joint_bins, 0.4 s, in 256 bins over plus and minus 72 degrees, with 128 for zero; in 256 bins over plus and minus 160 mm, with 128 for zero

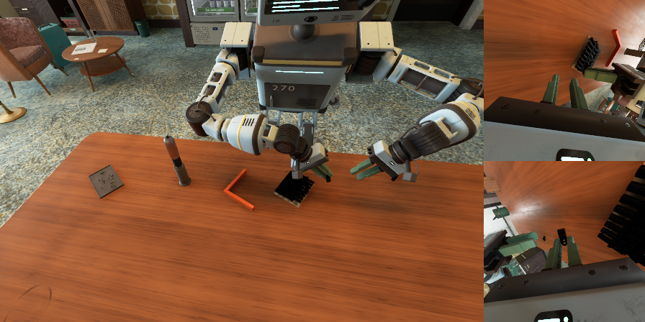R joints 104 17 -83 98 -96 50 76, 472 121 95, 0 71 -71, 0 -71 -71, 12. L joints 101 64 -72 111 -71 67 34, 474 216 116, 0 -60 -80, -12 -79 60, 22. Torso joints 347. Base. Camera 994 -50 717, -65 -15 -74, -17 98 -5

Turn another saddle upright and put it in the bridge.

142 132 120 130 134 150 93 22 128 146 126 143 111 144 107 52 129 128 128 128
